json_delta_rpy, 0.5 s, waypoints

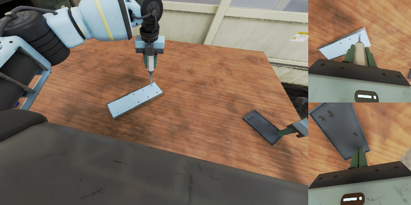R 446 -507 787, 0 0 -100, 52 -85 0, 2. L 592 123 922, 0 0 -100, 17 -99 0, 30. Base. Camera 198 16 1243, 51 12 -85, 22 -97 0

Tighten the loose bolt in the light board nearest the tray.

{"right": {"position": {"x": -0.2, "y": -0.3, "z": -0.1}, "grip": 0.00}, "left": {"position": {"x": 2.9, "y": 0.4, "z": -9.2}, "rotation": {"roll": -0.1, "pitch": 0.0, "yaw": 0.0}, "grip": 0.13}, "base": {"forward": 0.1, "left": 0.0, "turn_left": 0.0}}
